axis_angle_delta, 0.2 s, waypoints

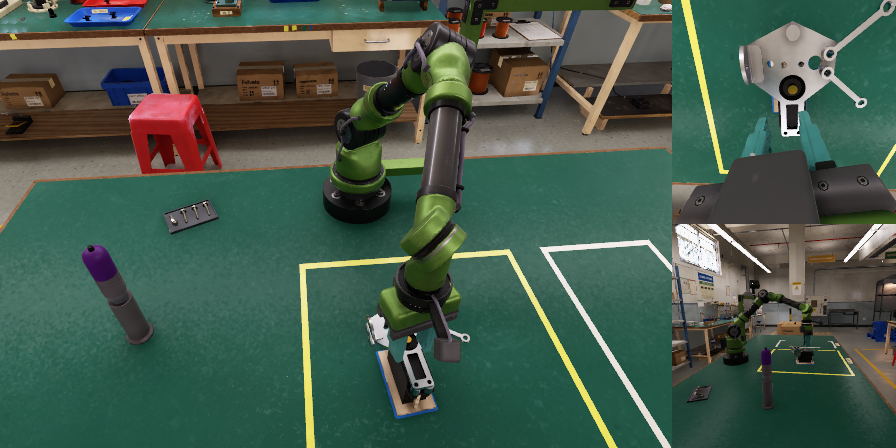R 488 11 134, 1 1 -100, -26 96 1, 35. Camera 801 -128 683, -73 7 -68, 9 100 0

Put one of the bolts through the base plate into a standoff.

position: -1.4 -3.0 1.1; rotation: 0.00 -0.02 1.00 17.0
